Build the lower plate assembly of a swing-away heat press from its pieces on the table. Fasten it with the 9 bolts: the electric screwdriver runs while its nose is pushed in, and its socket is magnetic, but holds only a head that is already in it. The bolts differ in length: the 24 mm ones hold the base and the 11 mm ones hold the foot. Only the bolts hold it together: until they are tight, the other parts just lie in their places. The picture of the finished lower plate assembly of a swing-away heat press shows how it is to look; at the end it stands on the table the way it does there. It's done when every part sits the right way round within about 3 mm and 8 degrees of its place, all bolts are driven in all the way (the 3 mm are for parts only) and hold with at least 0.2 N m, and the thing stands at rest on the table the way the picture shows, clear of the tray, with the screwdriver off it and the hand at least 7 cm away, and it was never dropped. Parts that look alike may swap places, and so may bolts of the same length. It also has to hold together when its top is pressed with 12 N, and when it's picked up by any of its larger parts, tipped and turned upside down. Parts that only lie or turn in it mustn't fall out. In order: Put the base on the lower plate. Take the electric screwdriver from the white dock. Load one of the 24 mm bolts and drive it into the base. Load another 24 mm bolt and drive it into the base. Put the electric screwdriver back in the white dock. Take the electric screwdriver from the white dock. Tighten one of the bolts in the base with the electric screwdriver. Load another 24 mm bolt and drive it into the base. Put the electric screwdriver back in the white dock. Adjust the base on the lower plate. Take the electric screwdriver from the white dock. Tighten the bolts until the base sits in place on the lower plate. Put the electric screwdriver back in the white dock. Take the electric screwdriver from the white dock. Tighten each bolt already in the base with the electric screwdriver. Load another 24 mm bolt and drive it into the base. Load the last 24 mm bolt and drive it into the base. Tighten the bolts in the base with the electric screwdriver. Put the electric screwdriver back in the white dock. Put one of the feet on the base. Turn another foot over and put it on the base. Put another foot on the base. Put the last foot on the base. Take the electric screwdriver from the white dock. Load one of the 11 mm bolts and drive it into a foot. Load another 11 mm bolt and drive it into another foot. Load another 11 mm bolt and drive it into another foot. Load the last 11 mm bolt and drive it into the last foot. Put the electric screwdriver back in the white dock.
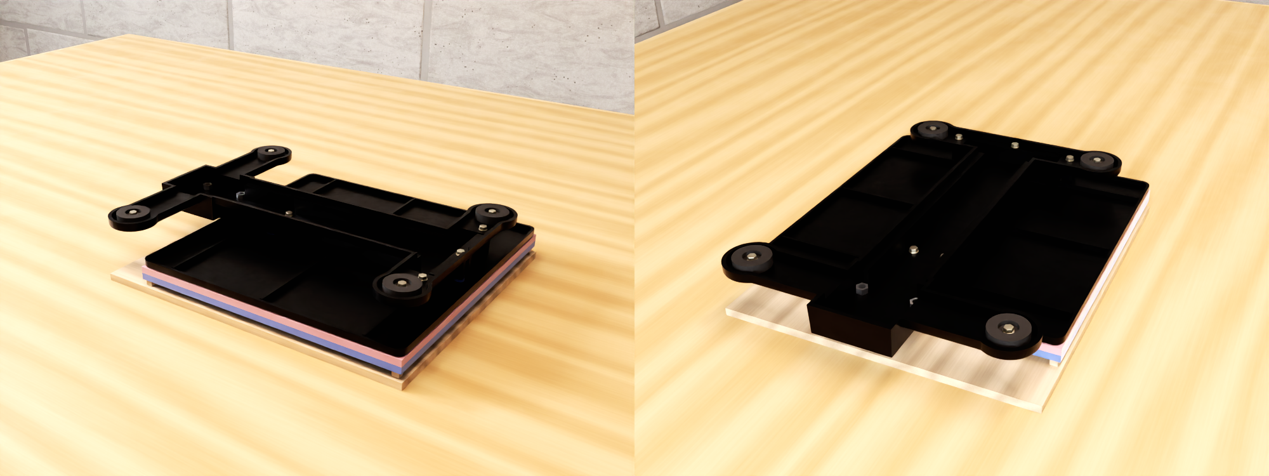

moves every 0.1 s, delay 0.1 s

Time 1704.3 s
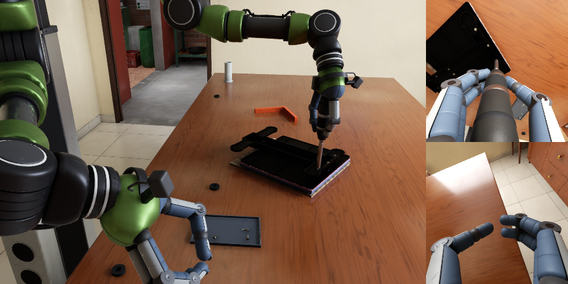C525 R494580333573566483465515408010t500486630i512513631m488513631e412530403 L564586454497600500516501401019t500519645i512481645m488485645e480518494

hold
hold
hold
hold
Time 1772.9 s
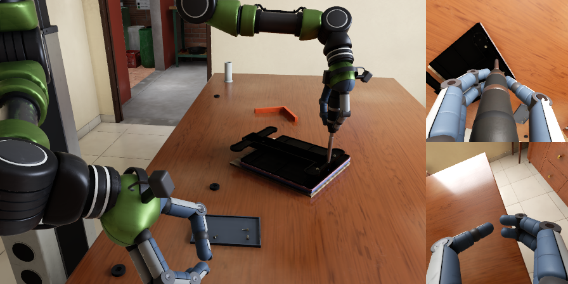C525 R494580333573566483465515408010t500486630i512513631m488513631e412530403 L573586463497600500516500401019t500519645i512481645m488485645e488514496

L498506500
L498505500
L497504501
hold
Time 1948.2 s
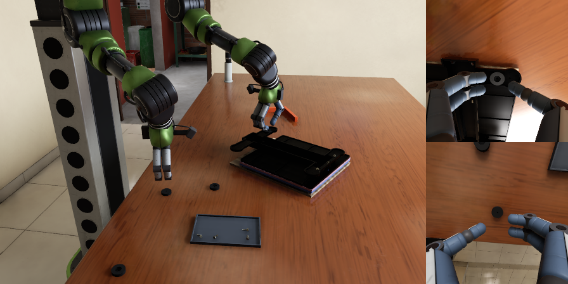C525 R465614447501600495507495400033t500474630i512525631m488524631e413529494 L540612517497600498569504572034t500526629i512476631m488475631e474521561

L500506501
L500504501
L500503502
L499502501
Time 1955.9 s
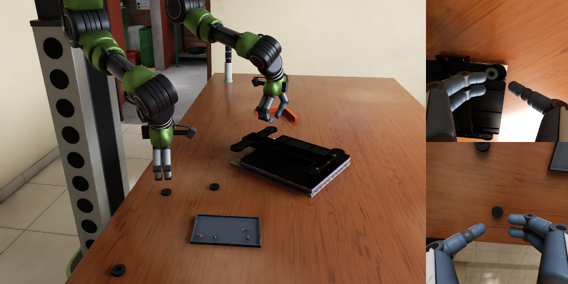C525 R465614447501600495507495400033t500474630i512525631m488524631e413529494 L544606521497600497569504572034t500526630i512475631m488475631e472523565

hold
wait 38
Li500499500m500499500
L499501500
L499502500t500503500i500497500m500497500
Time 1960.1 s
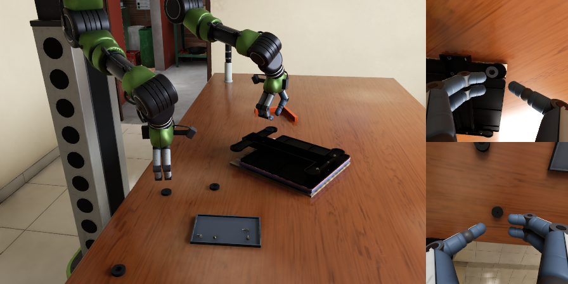C525 R465614447501600495507495400033t500474630i512525631m488524631e413529494 L544605521497600497569504572034t500526630i512475631m488475631e472523565

L498506500
L498509499t500504500i500497500m500497500
L498511499t500503500i500497500m500497500
L498512499t500503500i500497500m500497500
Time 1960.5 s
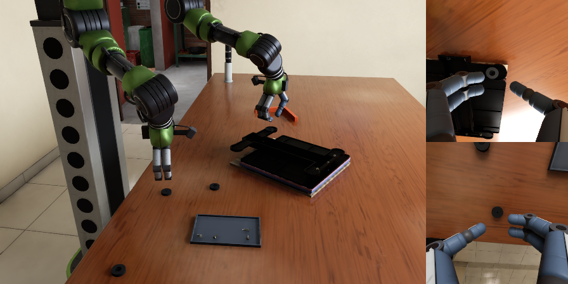C525 R465614447501600495507495400033t500474630i512525631m488524631e413529494 L544607521497600497569504572041t500530630i512472631m488472631e473522565

L498510499
L498508500
hold
hold
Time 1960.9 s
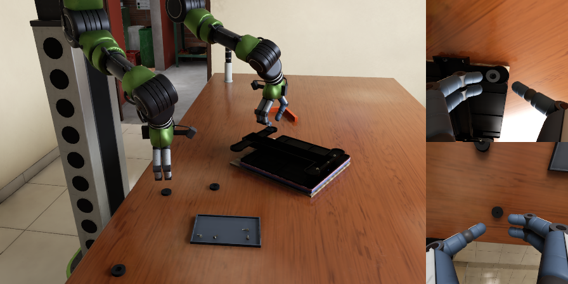C525 R465614447501600495507495400033t500474630i512525631m488524631e413529494 L544610521497600497569504572045t500532630i512470631m488470631e474522564

hold
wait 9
L499501501
L499503501
L499505501
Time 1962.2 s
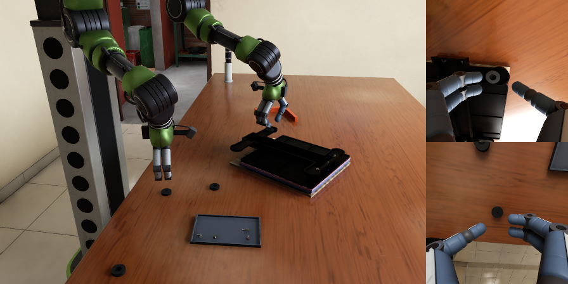C525 R465614447501600495507495400033t500474630i512525631m488524631e413529494 L544611521497600497569504572045t500532630i512470631m488469631e474522563

L499506500
L499506500
L500505500
L499504501
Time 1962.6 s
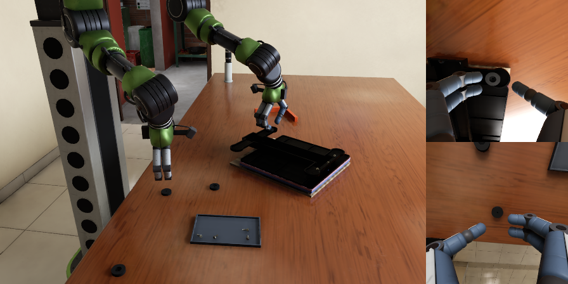C525 R465614447501600495507495400033t500474630i512525631m488524631e413529494 L544613520497600497569504572045t500532630i512470631m488469631e475521563

L500503501
L499503501
hold
L499502501
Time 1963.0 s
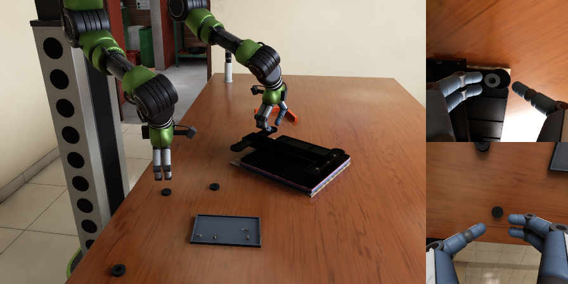C525 R465614447501600495507495400033t500474630i512525631m488524631e413529494 L544614521497600497569504572045t500532630i512470631m488469631e475521562

L499502501
hold
hold
hold
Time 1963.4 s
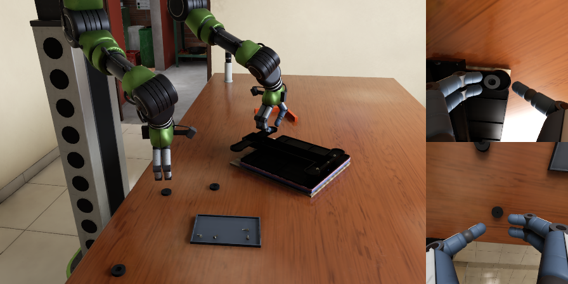C525 R465614447501600495507495400033t500474630i512525631m488524631e413529494 L544615521497600497569504572045t500532630i512470631m488469631e476521562

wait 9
Lt500495500i500505500m500505500
L500498500
L500498501t500492500i500505500m500505500
L501498502i500505500m500505500
L501499503t500495500i500505500m500505500
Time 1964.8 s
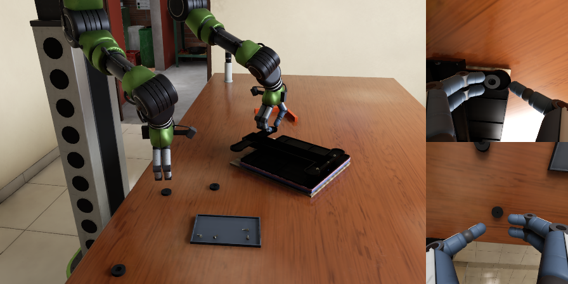C525 R465614447501600495507495400033t500474630i512525631m488524631e413529494 L544614520497600497569504572034t500526630i512474631m488474631e476521562

Lt500499500i500501500m500501500
Lt500497499i500502499m500502499
L500499501t500495498i500503499m500503499
Lt500494497i500505498m500504498
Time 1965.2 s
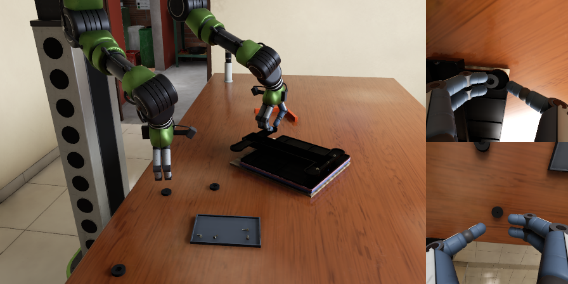C525 R465614447501600495507495400033t500474630i512525631m488524631e413529494 L544614521497600497569504572027t500522629i512478631m488478630e476521562

Lt500496498i500503499m500503499
Lt500497499i500503499m500503499
Lt500497500i500503500m500503500
hold
Lt500497500i500503500m500503500
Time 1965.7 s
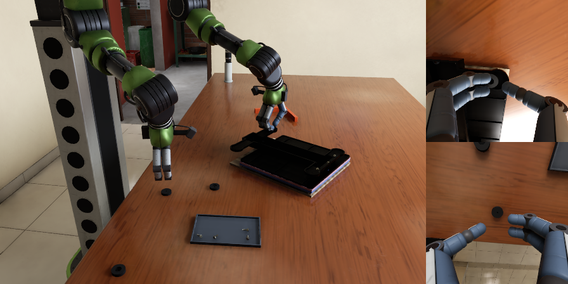C525 R465614447501600495507495400033t500474630i512525631m488524631e413529494 L544614521497600497569504572013t500514627i512484629m488484629e476521562

Lm500503500
Lt500503502i500499501m500500501
hold
Lt500504502
Lm500499501
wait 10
Lt500501500i500499500m500499500
hold
L499499501t500503500i500497500m500497500
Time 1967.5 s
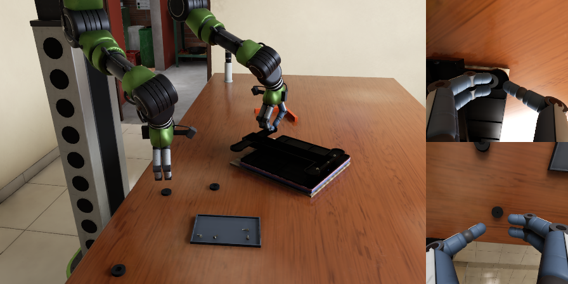C525 R465614447501600495507495400033t500474630i512525631m488524631e413529494 L544614521497600497569504572021t500520629i512481630m488482631e476521562

Lt500502500
L499498501t500504500i500496500m500496500
L499497501
L499496501t500504500i500496500m500496500
L499494501
L499491501t500503500i500497500m500497500
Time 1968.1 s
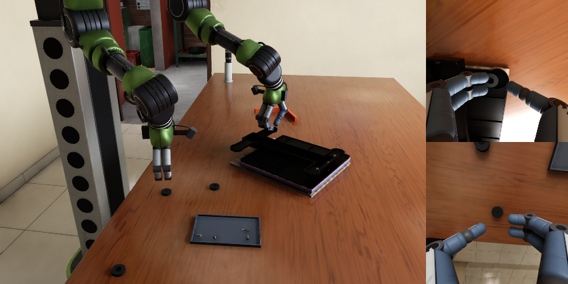C525 R465614447501600495507495400033t500474630i512525631m488524631e413529494 L544614521497600497569504572029t500524629i512478630m488478631e475521563

L500485501
L500480501
L500477500
L499478501
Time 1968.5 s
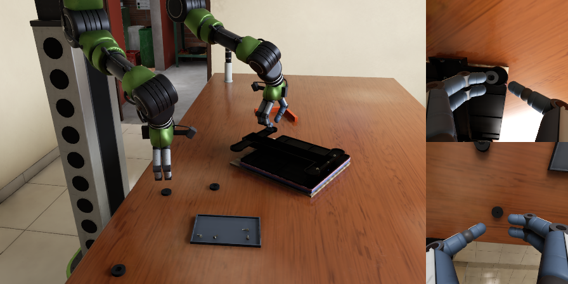C525 R465614447501600495507495400033t500474630i512525631m488524631e413529494 L544610521497600497569504572033t500526629i512475630m488476631e474522564

L499484501
hold
hold
hold
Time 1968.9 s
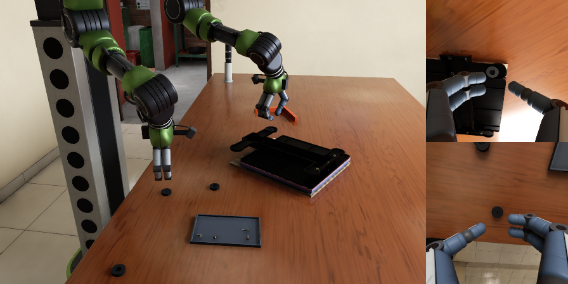C525 R465614447501600495507495400033t500474630i512525631m488524631e413529494 L544605521497600497569504572034t500526629i512475630m488475631e472523565

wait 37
Lt500501500i500499500m500499500
L499500500
L499502500t500502500i500498500m500498500
L499505500t500502500i500497500m500497500
L498508500i500498500m500498500
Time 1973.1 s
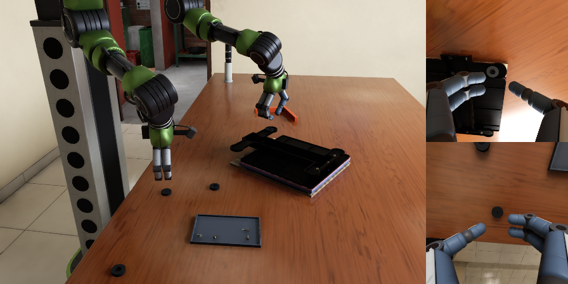C525 R465614447501600495507495400033t500474630i512525631m488524631e413529494 L544605521497600497569504572036t500527629i512474630m488474631e473523565

L498511500t500503500i500496500m500496500
L498513500t500502500i500499500m500498500
L498512500t500503500i500497500m500497500
L498509500
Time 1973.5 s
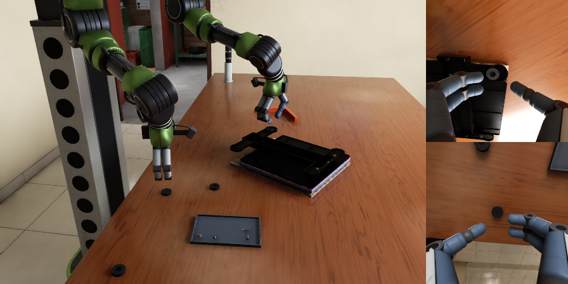C525 R465614447501600495507495400033t500474630i512525631m488524631e413529494 L544608521497600497569504572042t500530630i512471631m488471631e474522564

L499506500
hold
hold
hold
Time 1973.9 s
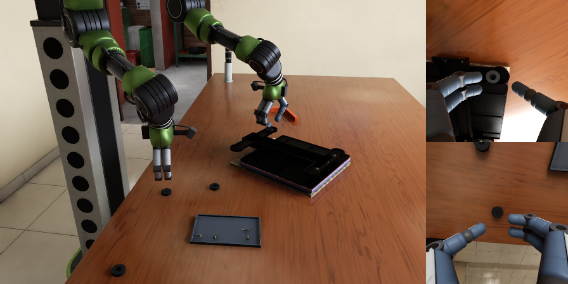C525 R465614447501600495507495400033t500474630i512525631m488524631e413529494 L544611520497600497569504572045t500532629i512469631m488469631e474522563

L499499501
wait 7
L499501501
L499503501
L499505501
L499507501
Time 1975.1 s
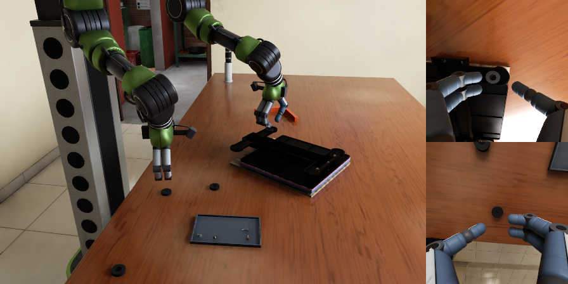C525 R465614447501600495507495400033t500474630i512525631m488524631e413529494 L544611521497600497569504572045t500532629i512469631m488469631e474522563

L499507501
L500505500
L499504500
hold
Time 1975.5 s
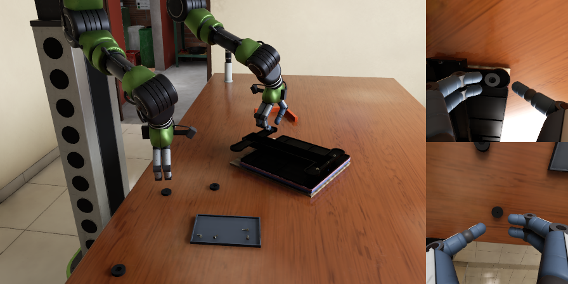C525 R465614447501600495507495400033t500474630i512525631m488524631e413529494 L544613521497600497569504572045t500532629i512469631m488469631e475521563

L499503501
hold
L499502501
L499502501
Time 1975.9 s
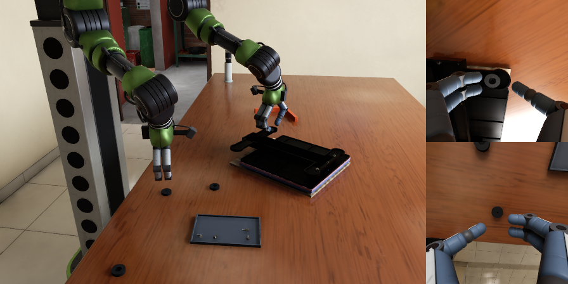C525 R465614447501600495507495400033t500474630i512525631m488524631e413529494 L544614521497600497569504572045t500532629i512469631m488469631e476521562

hold
hold
hold
hold
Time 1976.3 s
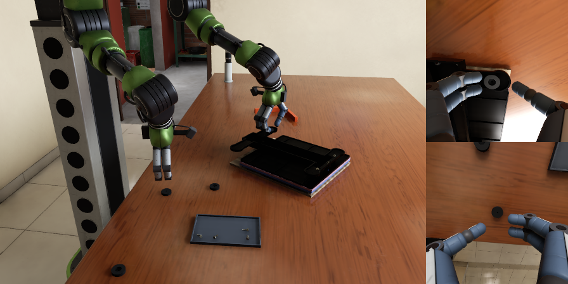C525 R465614447501600495507495400033t500474630i512525631m488524631e413529494 L544615521497600497569504572045t500532629i512469631m488469631e476521562

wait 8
Lt500495500i500505500m500505500
L500498501
Lt500495500i500510500m500506500
L501498502t500495500i500505500m500506500
L501499503t500495500i500505500m500506500
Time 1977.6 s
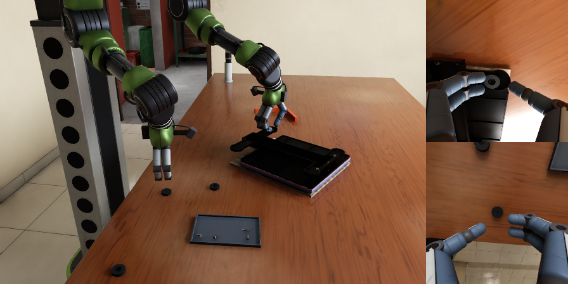C525 R465614447501600495507495400033t500474630i512525631m488524631e413529494 L544614521497600497569504572033t500526629i512477631m488475631e476521562

L501499503t500495500i500505500m500506500
Lt500495500i500505500m500506500
L500499501t500497500i500501500m500501500
Lt500497499i500501499m500502499
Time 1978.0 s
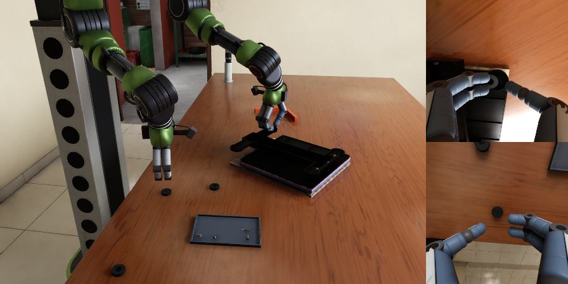C525 R465614447501600495507495400033t500474630i512525631m488524631e413529494 L544614521497600497569504572022t500520630i512481631m488481631e476521562

Lt500496498i500503499m500503498
Lt500494497i500504499m500504498
Li500503499
Lt500494497i500503499m500503499
hold
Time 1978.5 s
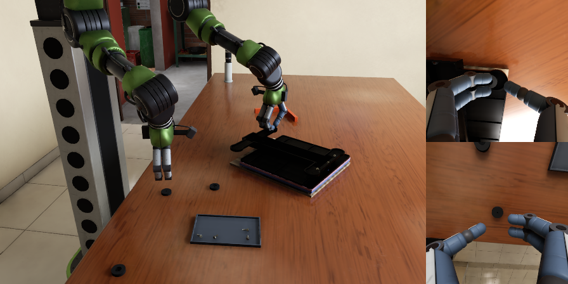C525 R465614447501600495507495400033t500474630i512525631m488524631e413529494 L545615522497600497569504572018t500519629i512484629m488485629e476521562

Lm500502500
Lt500499501i500498502m500497502
hold
hold
Lt500497499
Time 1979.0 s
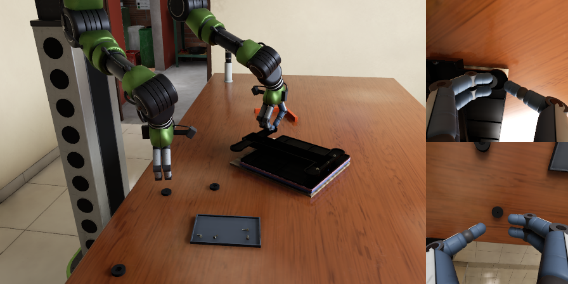C525 R465614447501600495507495400033t500474630i512525631m488524631e413529494 L544614521497600497569504572019t500520631i512484631m488483631e476521562

Lt500497499
Lt500496499
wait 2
Lt500496498
hold
Lt500495498
hold
Lt500496497i500499500
Lm500499500
Lt500496497
L498498500t500498498i500497500m500497500
Lt500498498m500498500
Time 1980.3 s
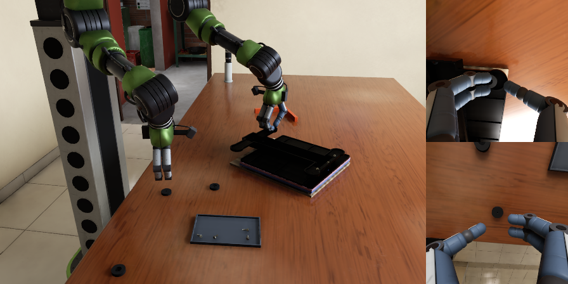C525 R465614447501600495507495400033t500474630i512525631m488524631e413529494 L545614521497600497569504572020t500519630i512483631m488482631e476521562

hold
L499498500t500500499
Lt500504501i500498500m500498500
L500498501t500503502i500500499m500499500
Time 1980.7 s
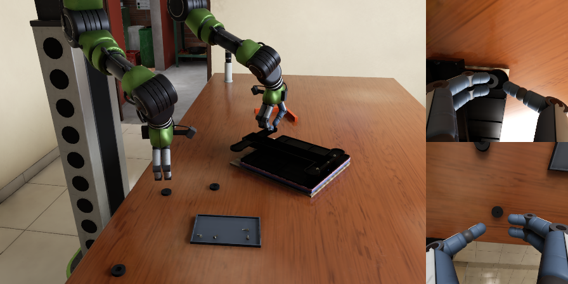C525 R465614447501600495507495400033t500474630i512525631m488524631e413529494 L544614521497600497569504572021t500519628i512480631m488481631e476521563

L499496501t500506501i500496500m500496500
L499493501t500502501i500499500m500499500
L499487501t500505500i500496500m500496500
L499482501i500497500
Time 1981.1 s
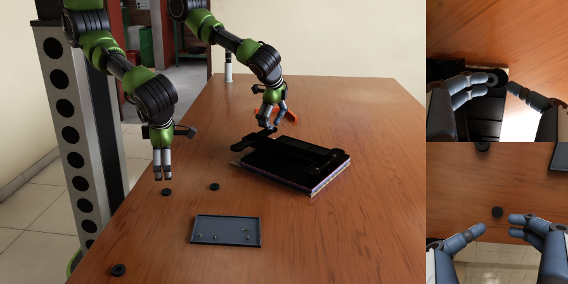C525 R465614447501600495507495400033t500474630i512525631m488524631e413529494 L544612521497600497569504572028t500523630i512478631m488478631e475521563

L500478501
L499477501
L499481501
hold
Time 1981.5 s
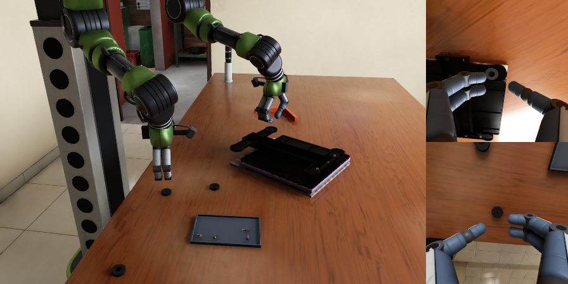C525 R465614447501600495507495400033t500474630i512525631m488524631e413529494 L544606521497600497569504572034t500526630i512475631m488475631e472523565

hold
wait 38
Lt500501500i500499500m500499500
L499500500
L499502500t500503500i500497500m500497500
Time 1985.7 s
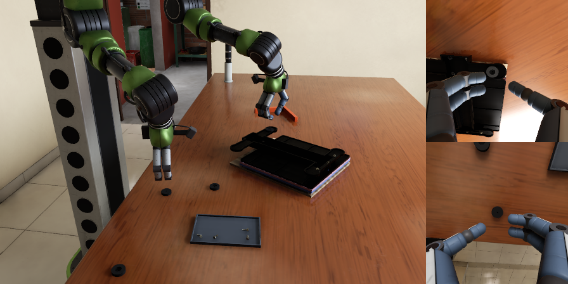C525 R465614447501600495507495400033t500474630i512525631m488524631e413529494 L544605521497600497569504572035t500527630i512475631m488475631e472523566

L499506499
L498510499t500503500i500496500m500496500
L498512499t500503500
L498512500i500497500m500497500
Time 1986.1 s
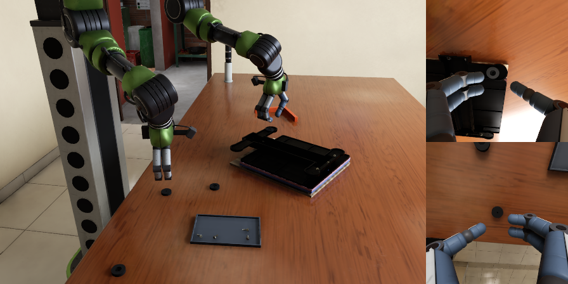C525 R465614447501600495507495400033t500474630i512525631m488524631e413529494 L544607521497600497569504572042t500530630i512471631m488471631e473522565

L499510500
L499508500t500501500
hold
hold
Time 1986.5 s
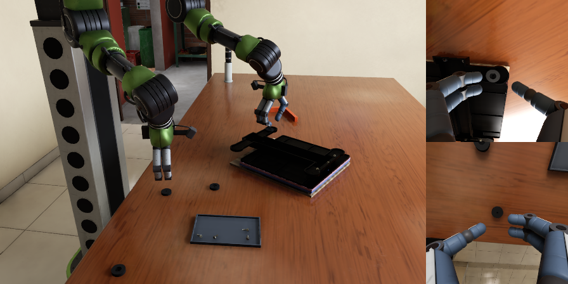C525 R465614447501600495507495400033t500474630i512525631m488524631e413529494 L544610520497600497569504572045t500532630i512469631m488470631e474522564

L499500501
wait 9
L499501500
L499504500
L499506500
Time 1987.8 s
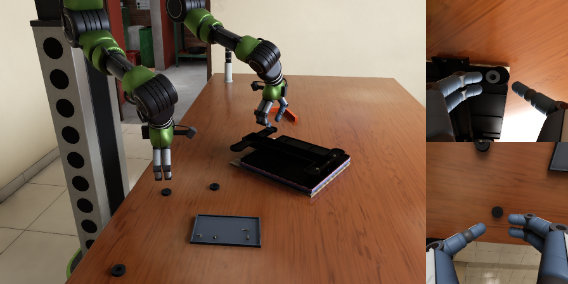C525 R465614447501600495507495400033t500474630i512525631m488524631e413529494 L544610521497600497569504572045t500532630i512469631m488469631e474522564

L500507501
L500506501
L500505501
L499504501
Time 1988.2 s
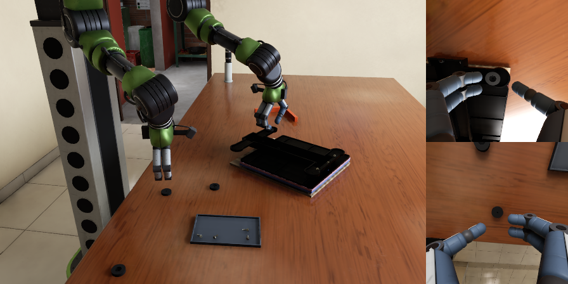C525 R465614447501600495507495400033t500474630i512525631m488524631e413529494 L544613520497600497569504572045t500532630i512469631m488469631e475521563

L499503501
hold
L499502501
hold
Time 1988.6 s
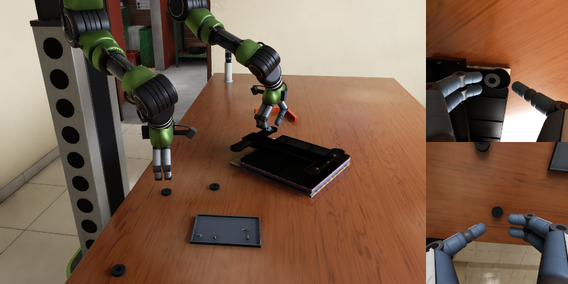C525 R465614447501600495507495400033t500474630i512525631m488524631e413529494 L544614520497600497569504572045t500532630i512469631m488469631e475521562

L499501501
hold
hold
L499500501
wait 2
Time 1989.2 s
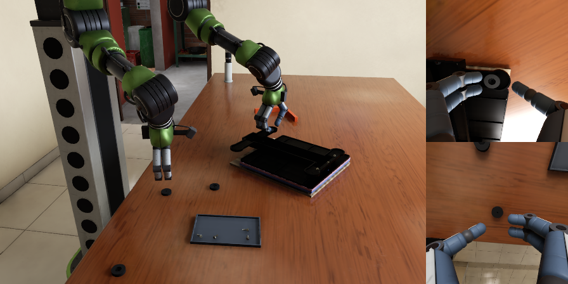C525 R465614447501600495507495400033t500474630i512525631m488524631e413529494 L544615521497600497569504572045t500532630i512469631m488469631e476521562

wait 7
Lt500495500i500505500m500505500
L500498500
L500498501t500495500i500505500m500505500
L501498502t500495500i500505500m500505500
L501499503t500495500i500505500m500505500
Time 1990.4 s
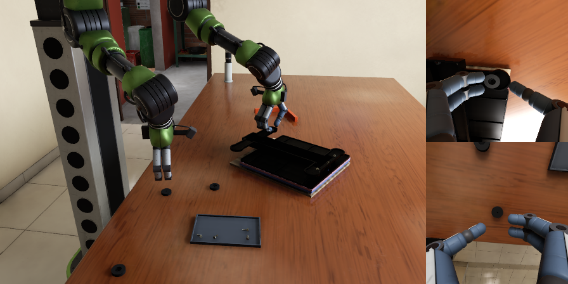C525 R465614447501600495507495400033t500474630i512525631m488524631e413529494 L544614521497600497569504572035t500527630i512474631m488474631e476521562

L501499503t500497500i500502500m500502500
Lt500497499i500502499m500502499
Lt500495498i500504499m500504499
hold
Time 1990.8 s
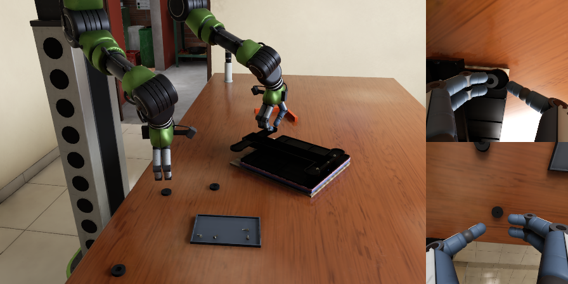C525 R465614447501600495507495400033t500474630i512525631m488524631e413529494 L544614521497600497569504572027t500522629i512478630m488478631e476521562

Lt500495498i500504499m500504499
Lt500496499i500504499m500504499
Lm500504499
Lt500497499i500503499
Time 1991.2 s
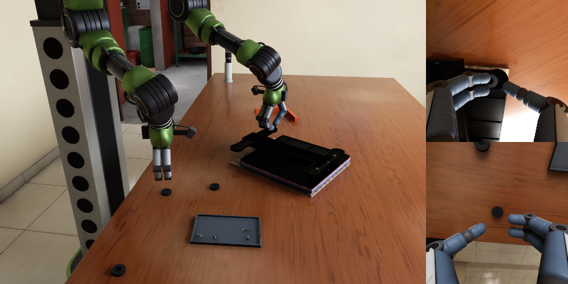C525 R465614447501600495507495400033t500474630i512525631m488524631e413529494 L544614521497600497569504572017t500516627i512483629m488483630e476521562

Li500503499m500503499
Lt500502502i500499501m500499501
Lt500503503
Li500498502
Lm500499501
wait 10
Lt500501500m500499500
Li500499500
hold
Lt500502500i500498500m500498500
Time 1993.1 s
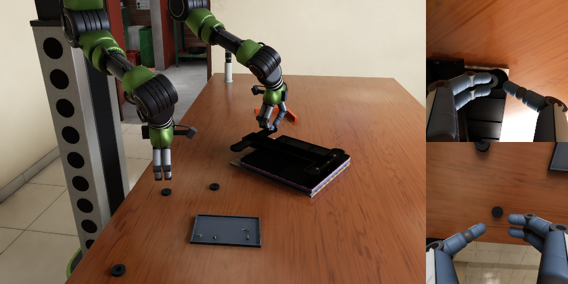C525 R465614447501600495507495400033t500474630i512525631m488524631e413529494 L544614521497600497569504572020t500519629i512482631m488482631e476521562

L500498501t500502500
Lt500502500
hold
L499498501t500503500i500497500m500497500
Lt500501500i500499500m500499500
L499496500t500504500i500496500m500496500
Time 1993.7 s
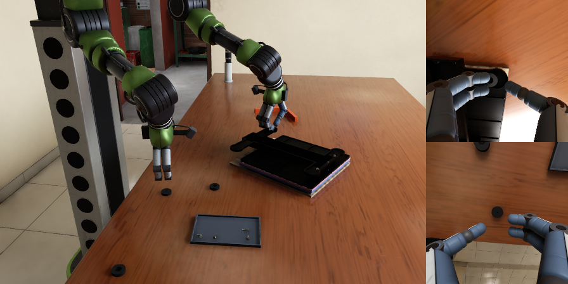C525 R465614447501600495507495400033t500474630i512525631m488524631e413529494 L545614521497600497569504572025t500522630i512480631m488480631e476521563

L499493500t500501500i500499500m500499500
L499488500t500504500i500496500m500496500
L499482501
L499478501
